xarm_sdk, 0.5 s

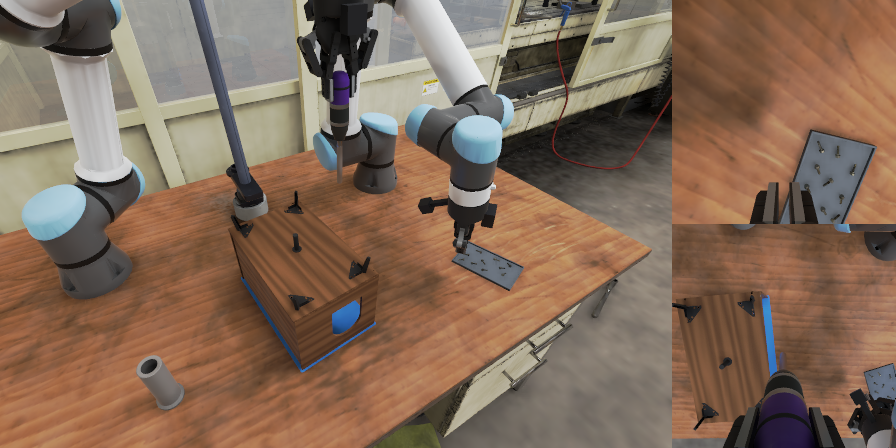R 349 114 1212, 0 0 -100, 0 100 0, 34. L 514 332 875, -3 20 -98, -57 80 19, 7. Camera 861 -183 1394, -67 38 -64, 50 87 -2
right.set_servo_cartesian([348.7, 114.0, 1212.4, 179.9, -0.1, 179.9])
right.set_gripper_position(334)
left.set_servo_cartesian([513.5, 332.1, 875.4, 169.3, 5.3, -145.4])
left.set_gripper_position(72)

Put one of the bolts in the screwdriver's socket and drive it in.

right.set_servo_cartesian([349.6, 113.9, 1214.6, 179.5, 0.0, 179.9])
right.set_gripper_position(237)
left.set_servo_cartesian([538.0, 404.3, 828.9, 178.0, 11.1, -126.8])
left.set_gripper_position(86)
